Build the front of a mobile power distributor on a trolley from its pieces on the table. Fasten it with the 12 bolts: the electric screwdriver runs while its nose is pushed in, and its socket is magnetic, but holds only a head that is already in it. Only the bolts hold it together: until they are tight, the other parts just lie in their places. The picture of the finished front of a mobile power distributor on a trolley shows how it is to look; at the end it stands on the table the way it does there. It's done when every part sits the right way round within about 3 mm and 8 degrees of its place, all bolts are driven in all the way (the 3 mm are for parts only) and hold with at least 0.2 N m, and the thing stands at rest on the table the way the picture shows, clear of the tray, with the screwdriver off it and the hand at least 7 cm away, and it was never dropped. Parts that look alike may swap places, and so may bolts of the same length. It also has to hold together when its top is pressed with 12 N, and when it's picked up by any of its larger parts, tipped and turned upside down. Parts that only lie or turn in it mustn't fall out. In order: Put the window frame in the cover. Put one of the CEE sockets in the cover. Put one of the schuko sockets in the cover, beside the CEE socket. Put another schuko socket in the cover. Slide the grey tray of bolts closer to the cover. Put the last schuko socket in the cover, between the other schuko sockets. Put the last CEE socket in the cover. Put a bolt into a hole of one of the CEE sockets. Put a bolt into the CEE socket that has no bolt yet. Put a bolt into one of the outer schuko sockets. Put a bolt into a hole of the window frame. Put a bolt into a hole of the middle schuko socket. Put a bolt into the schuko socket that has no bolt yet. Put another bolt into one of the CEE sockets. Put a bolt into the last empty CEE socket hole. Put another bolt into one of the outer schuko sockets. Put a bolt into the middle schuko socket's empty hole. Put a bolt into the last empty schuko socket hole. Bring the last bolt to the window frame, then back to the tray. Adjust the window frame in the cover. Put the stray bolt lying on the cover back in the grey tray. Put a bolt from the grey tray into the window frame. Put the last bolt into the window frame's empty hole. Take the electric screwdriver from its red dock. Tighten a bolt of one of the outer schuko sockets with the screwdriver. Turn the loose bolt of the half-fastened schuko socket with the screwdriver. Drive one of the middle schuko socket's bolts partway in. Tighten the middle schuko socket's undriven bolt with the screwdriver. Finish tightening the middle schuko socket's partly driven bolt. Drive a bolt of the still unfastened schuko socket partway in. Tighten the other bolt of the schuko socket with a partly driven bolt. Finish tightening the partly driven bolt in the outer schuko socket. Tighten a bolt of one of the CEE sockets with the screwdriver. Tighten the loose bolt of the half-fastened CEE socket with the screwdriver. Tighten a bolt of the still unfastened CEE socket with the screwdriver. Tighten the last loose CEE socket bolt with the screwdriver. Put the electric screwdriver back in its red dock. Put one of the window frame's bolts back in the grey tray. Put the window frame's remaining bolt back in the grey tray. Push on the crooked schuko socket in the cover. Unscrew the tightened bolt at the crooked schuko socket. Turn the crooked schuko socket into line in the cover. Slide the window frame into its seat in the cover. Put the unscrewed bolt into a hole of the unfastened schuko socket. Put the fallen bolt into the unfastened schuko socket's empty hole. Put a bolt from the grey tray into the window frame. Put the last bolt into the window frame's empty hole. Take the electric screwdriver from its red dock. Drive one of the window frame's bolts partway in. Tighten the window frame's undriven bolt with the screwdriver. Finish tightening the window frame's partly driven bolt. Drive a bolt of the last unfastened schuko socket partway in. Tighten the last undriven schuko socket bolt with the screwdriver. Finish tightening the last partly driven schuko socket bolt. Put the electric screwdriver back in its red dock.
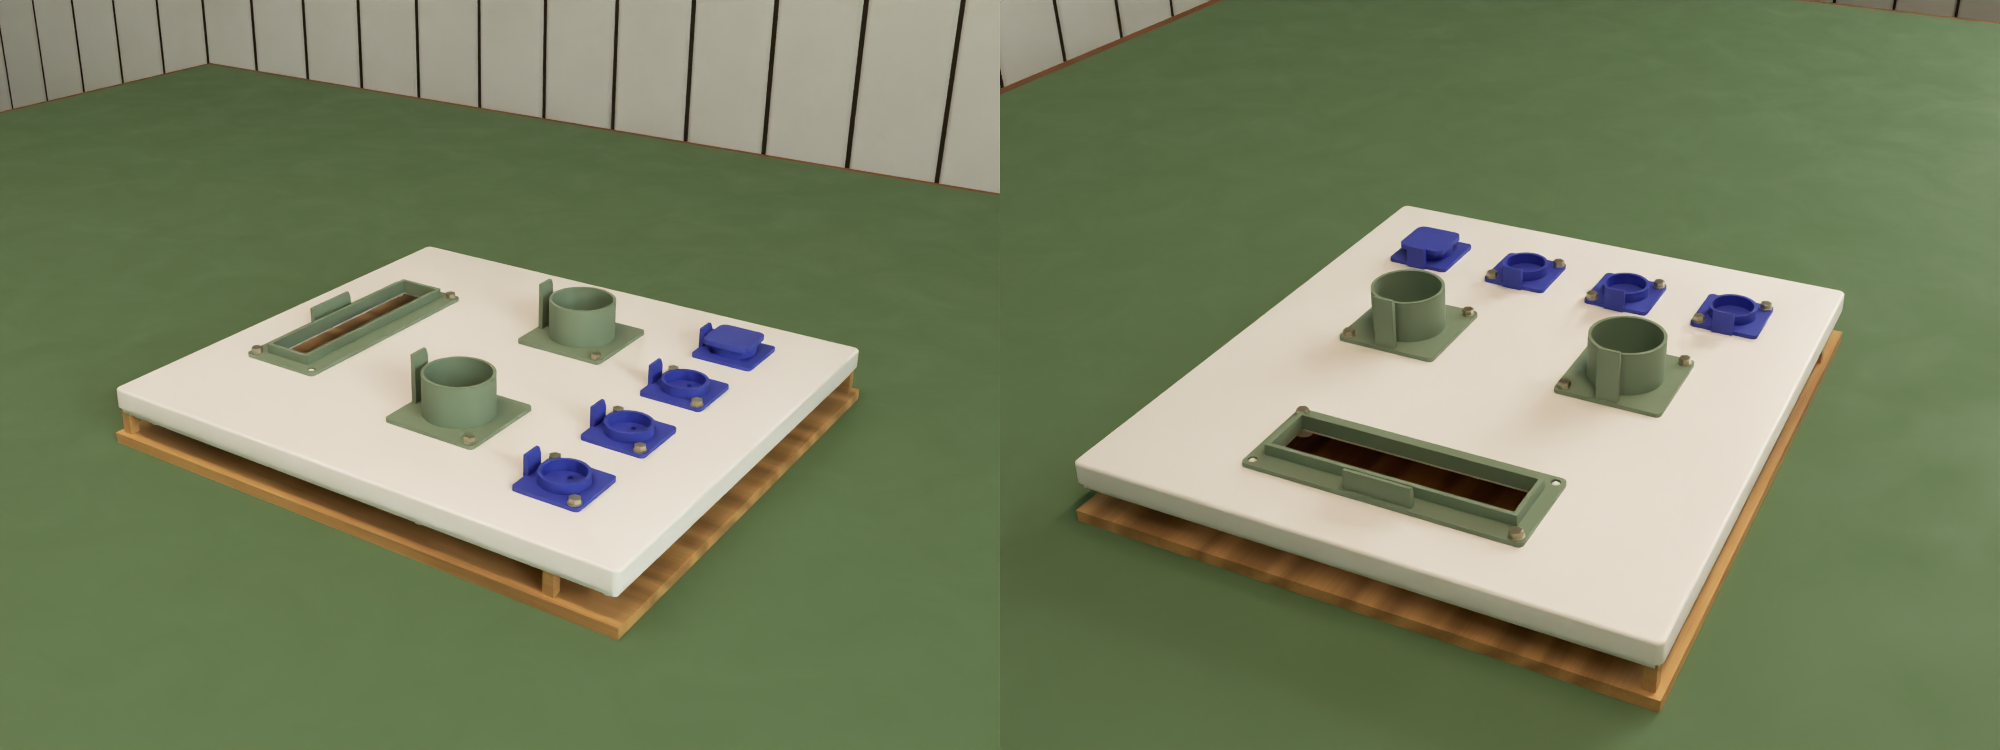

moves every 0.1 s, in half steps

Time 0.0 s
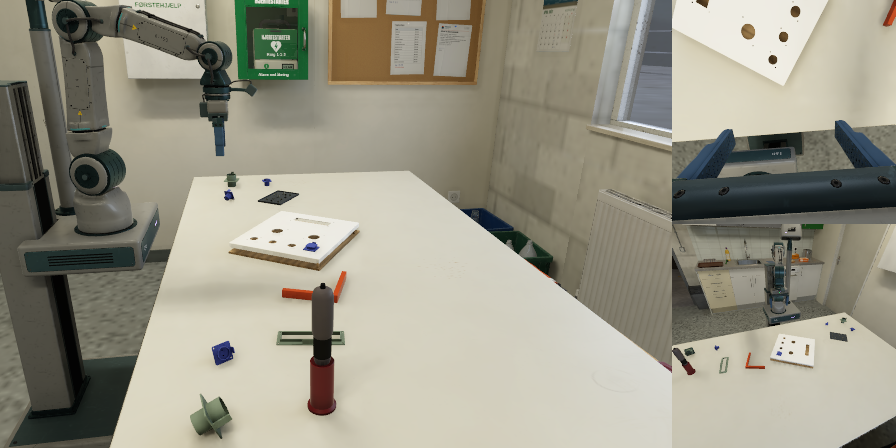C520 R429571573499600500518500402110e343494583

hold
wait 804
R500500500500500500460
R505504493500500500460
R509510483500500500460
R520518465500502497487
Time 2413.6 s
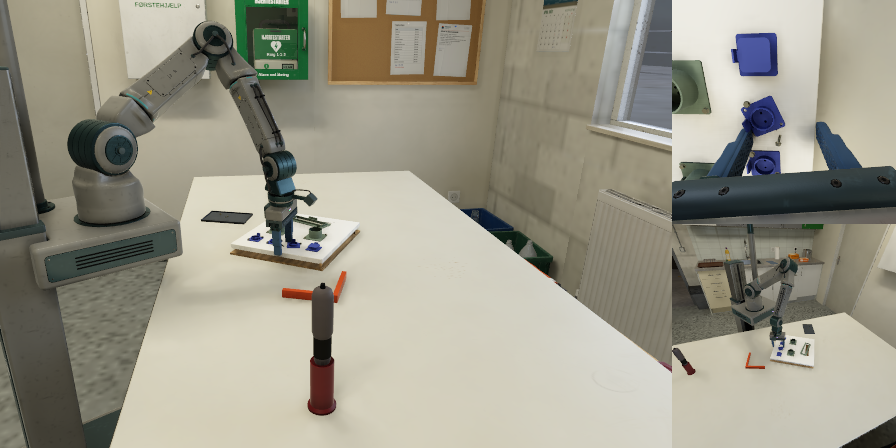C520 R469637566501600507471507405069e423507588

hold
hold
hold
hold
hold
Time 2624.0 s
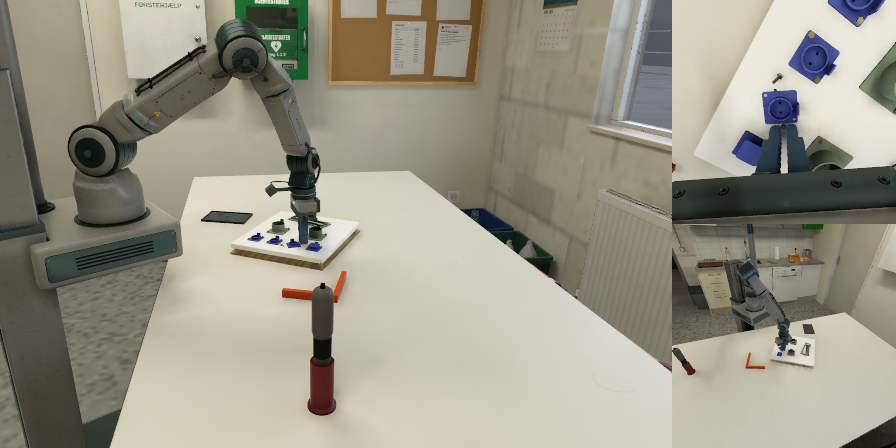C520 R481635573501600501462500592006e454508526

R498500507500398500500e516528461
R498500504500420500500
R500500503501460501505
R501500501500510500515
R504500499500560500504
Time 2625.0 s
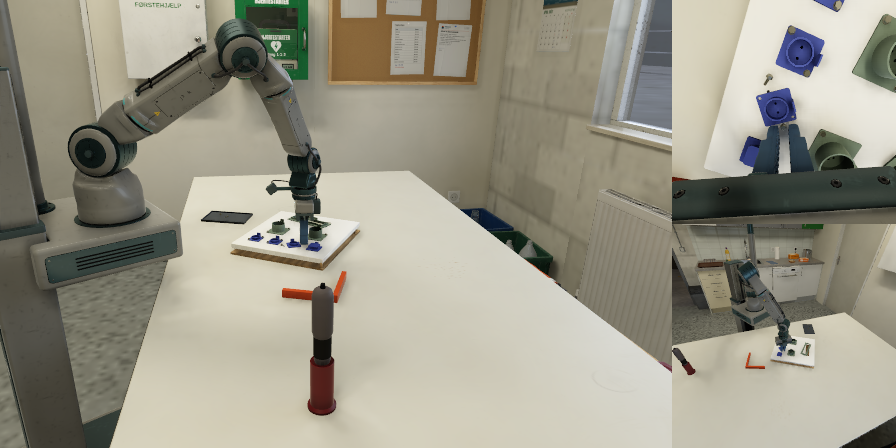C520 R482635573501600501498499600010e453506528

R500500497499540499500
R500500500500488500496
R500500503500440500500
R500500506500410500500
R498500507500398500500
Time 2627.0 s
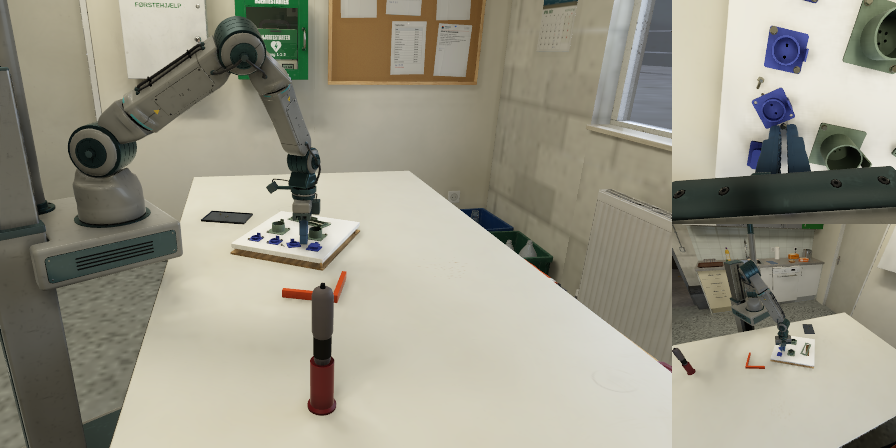C520 R482635573501600501498499600006e453506528

R497502506500396500500
R495502507500396500500
R494502505500396500500
R496502504500418500500
R499502501500458500500
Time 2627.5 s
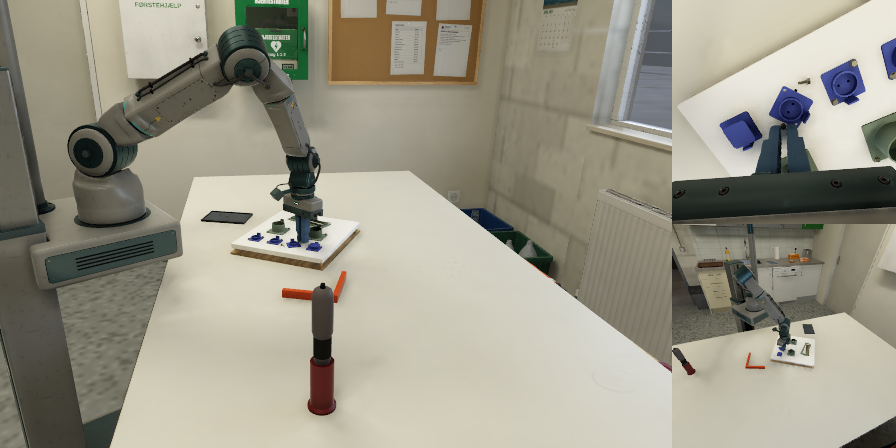C520 R481635574501600501426500567006e456511521

R499502499500488500504
hold
hold
hold
hold
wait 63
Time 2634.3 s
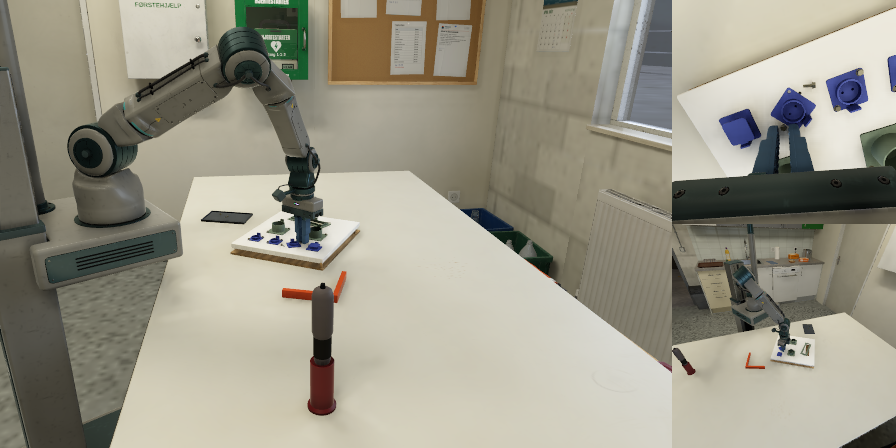C520 R481635573501600501419500559010e456511520

R501500501500512500500e503502497
R503498500500548500500
R504498496500582500500
R504500496500598500500
R503500494500602500500
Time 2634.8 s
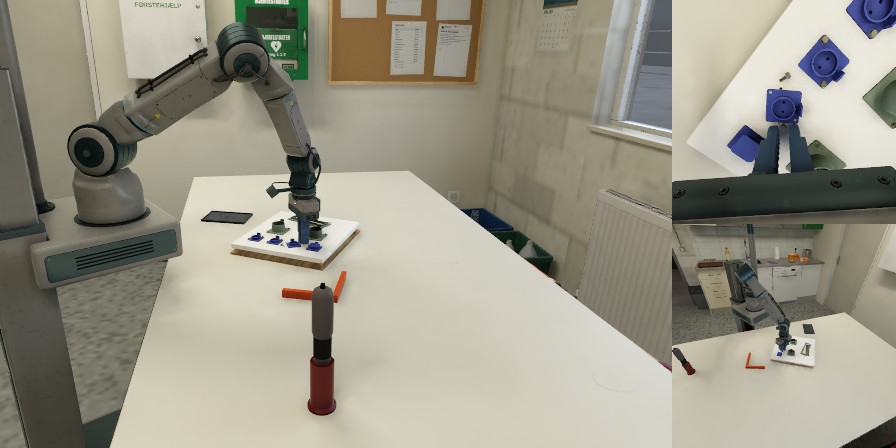C520 R481635573501600501457500590010e455509524

R502500493500602500500
R500498494500590500500
R500500497500552500500
R500500500500506500496
R500500503500454500500
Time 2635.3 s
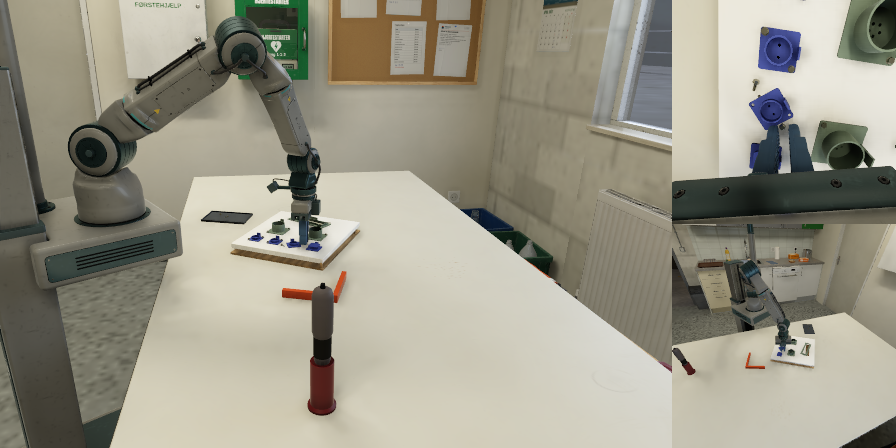C520 R482635573501600500509500600010e452506529

R498500504500416500500
R498500507500400500500
R498500507500398500500
R497500506500398500500
R496500504500410500497
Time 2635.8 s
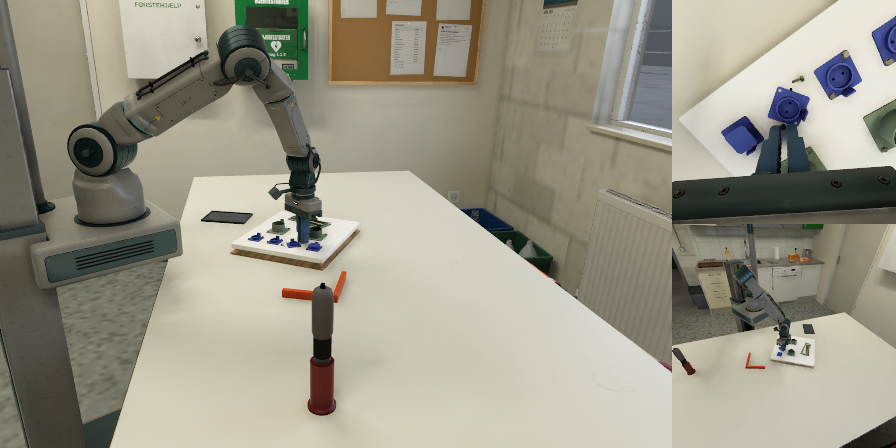C520 R481635573501600501435500576006e456510522

R497500503500446500500
R500500500500494500504
R503500497500548500500
R504500496500584500500
R502500496500600500500
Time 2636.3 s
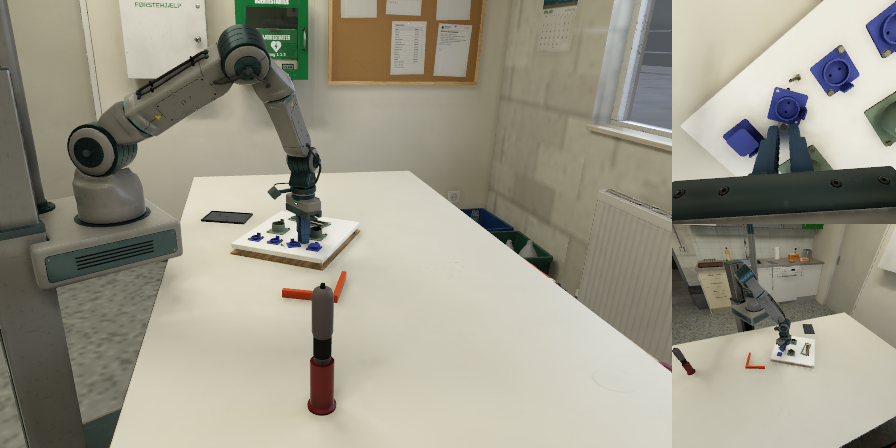C520 R481635573501600500448500586010e455510523

R503498494500602500500
R500500494500602500500
R502500493500590500500
R499500496500554500500
R500498500500506500496
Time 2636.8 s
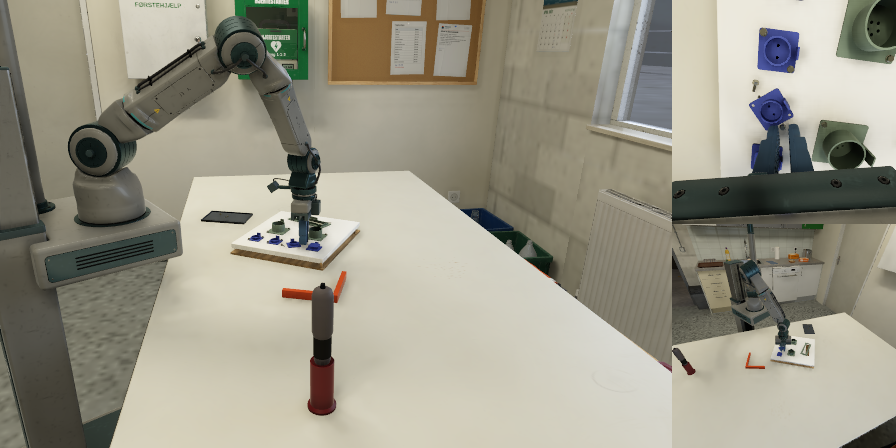C520 R482635572501600500515500599010e452505530

R500500503500452500500
R498500504500416500500
R498500507500400500500
R498500507500398500500
R497502506500398500500
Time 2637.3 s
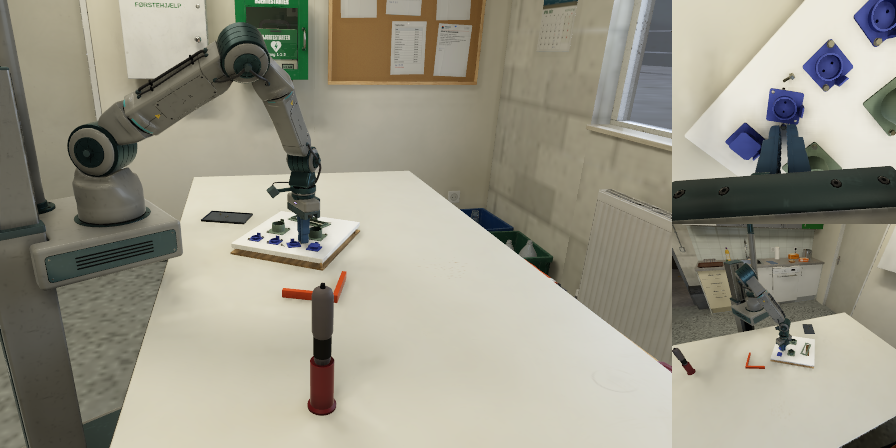C520 R481635573500600500442500582006e455509524

R497502506503410500500e514524465
R498502504503446500500
R501502501500494500504
R504502499500546500500
R504500496500584500500
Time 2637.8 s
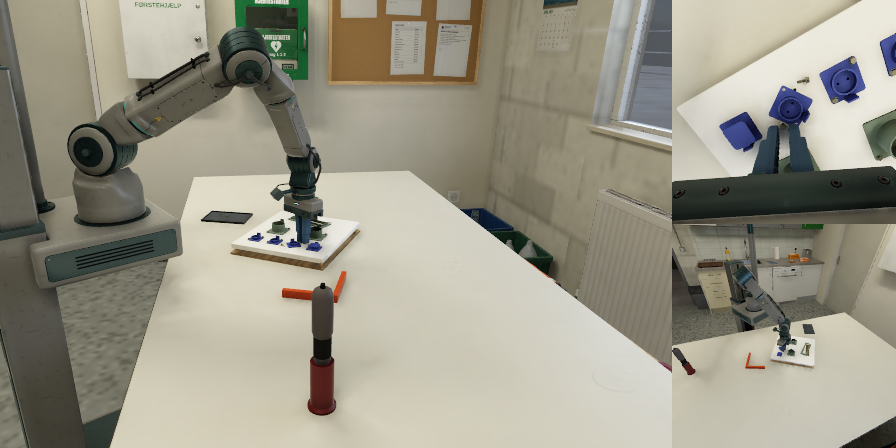C520 R482635574500600501433500575010e456511521

R503498494500600500500
R502500496500604500500
R500500494500602500500
R502500493500590500500
R502498496500554500500
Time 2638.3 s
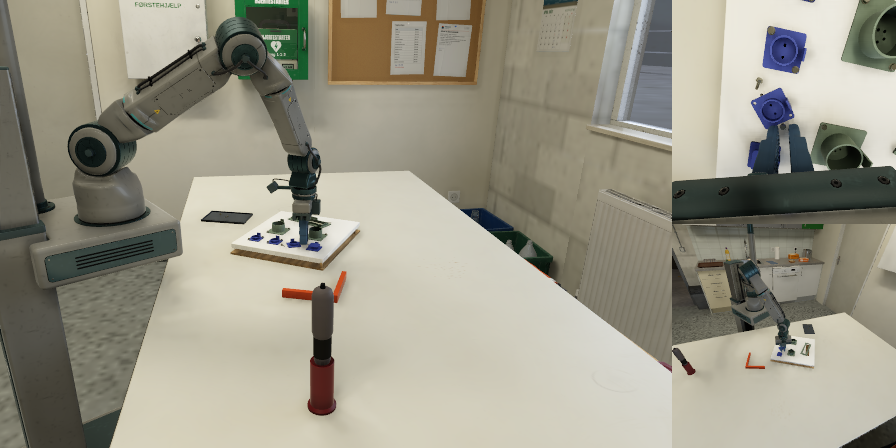C520 R482635573501600500513500599010e453506529

R500500500500506500496
R499500501500452500500
R498500504500416500500
R497500506500400500500
R496500504500398500497
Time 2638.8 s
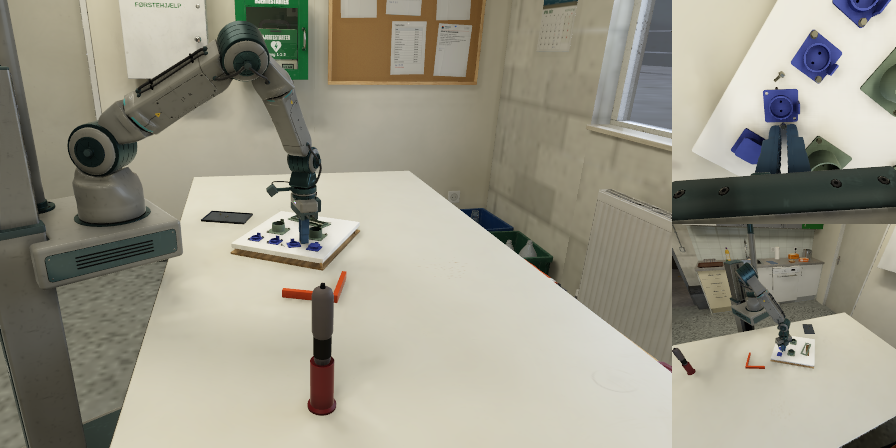C520 R482635573501600501467500594006e454508525

R494500505500398500500
R496500504500410500500
R496500501500446500500
R497500500500482500504
hold
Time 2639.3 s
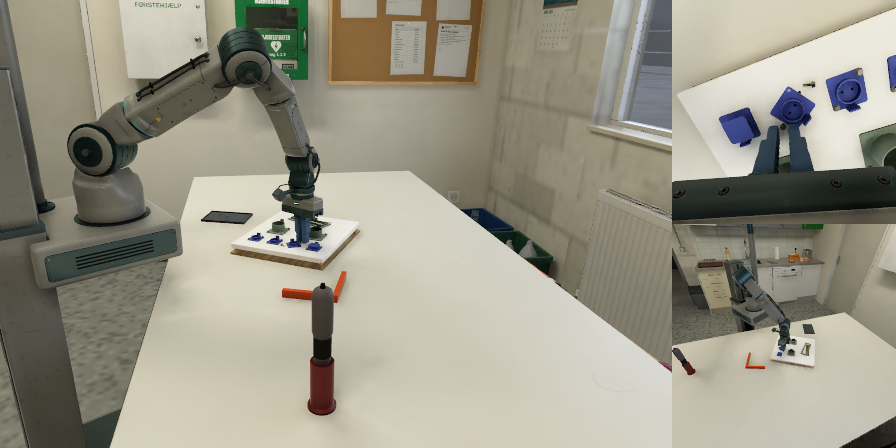C520 R481635574501600501419500558010e456511520

R500500500
hold
hold
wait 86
R501500499500524500500e499500499
R504500496500564500500
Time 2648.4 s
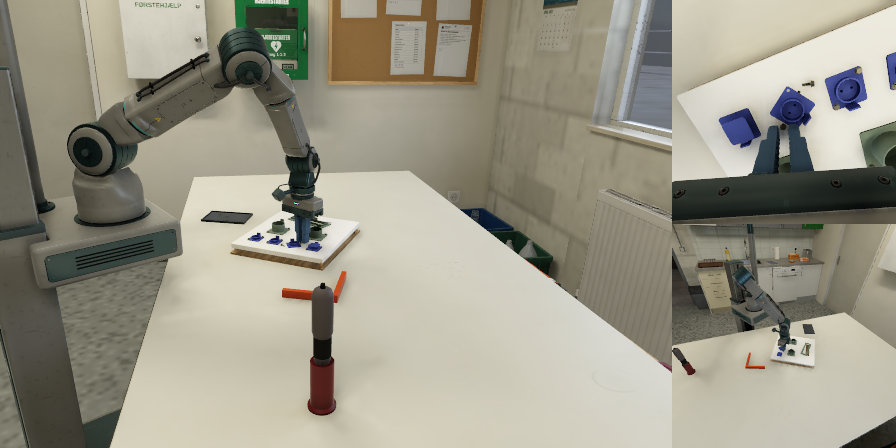C520 R481635574501600501423500564010e456512520

R505500493500592500500
R502498496500602500500
R502500496500602500500
R500500494500602500500
R502500496500576500500
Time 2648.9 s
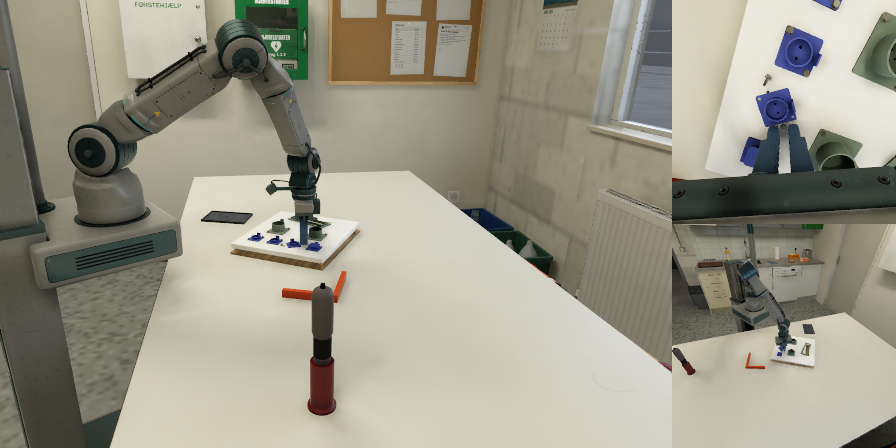C520 R482635573501600500499500600010e453507527

R500498497500536500496
R500500500500484500500
R500500503500436500500
R498500507500406500500
R498500507500398500500
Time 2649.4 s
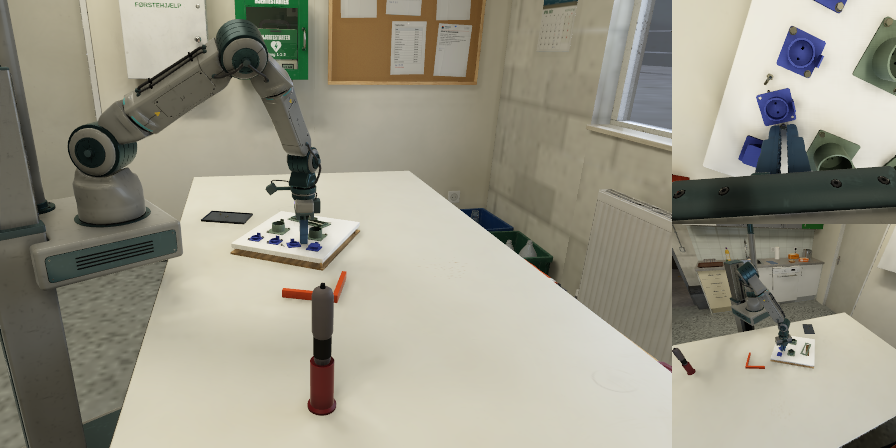C520 R482635573501600500477500597006e454508525

R497500506500398500497
R496500504500398500500
R497500503501424501500
R499500501501464501505
R501500499500516500500
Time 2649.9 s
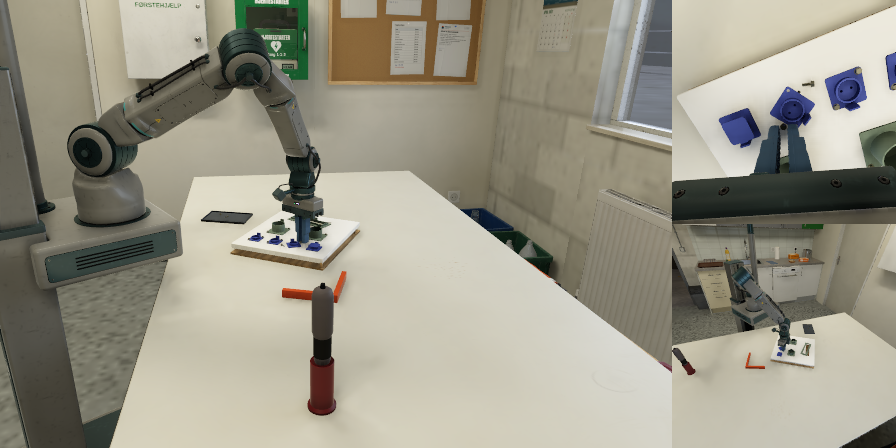C520 R481635574500600501419500559011e456512519

R503502497500564500500
R503500497500592500500
R503500497500602500500
R502500496500602500500
R500500494500602500500
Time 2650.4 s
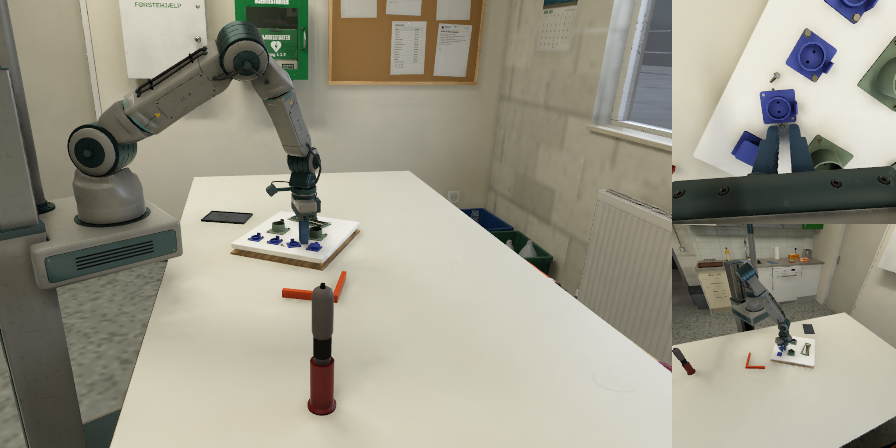C520 R482635573501600501481500598011e454508526

R500498494500576500500
R500498497500536500495
R500500500500484500500
R500500503500436500500
R500500506500406500500
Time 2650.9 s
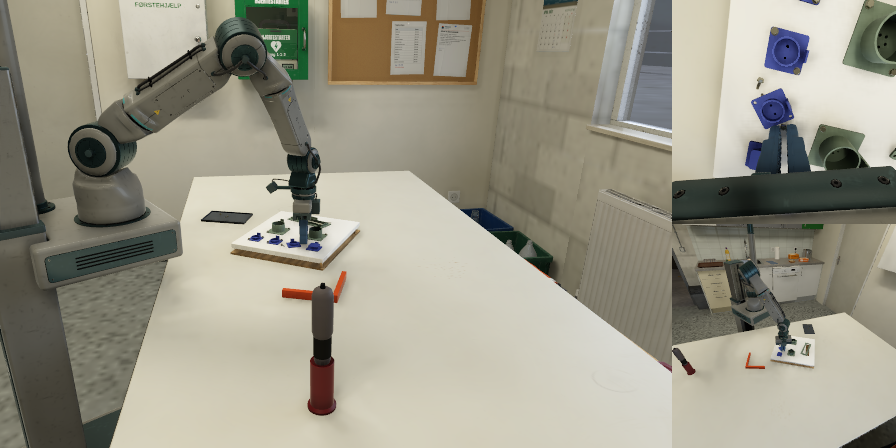C520 R481635573501600501504499600006e453507527

R498500507500398500500
R498500507500398500497
R497502506500400500500e514526465
R497502503500424500505
R499502501500464500514
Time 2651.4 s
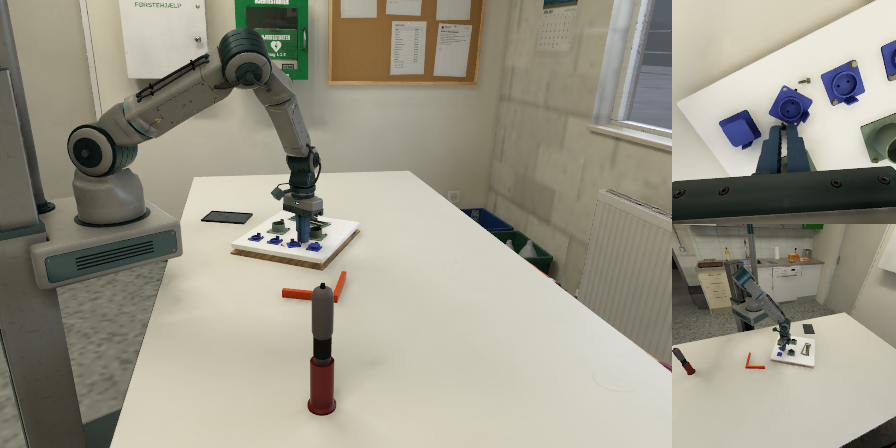C520 R481635574500600501422500562006e456512519

R500502500500516500504
R501500499500564500500
R503498494500592500500
R503498494500602500500
R502498496500602500500
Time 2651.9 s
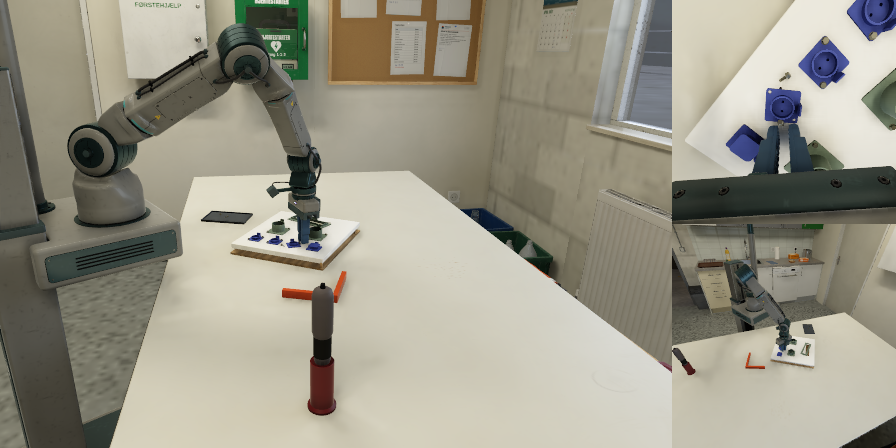C520 R481635573500600501455500589010e455509524

R500500494500602500500
R500500494499576499500
R502500496499536499496
R500498500500484500500
R500500503500436500500
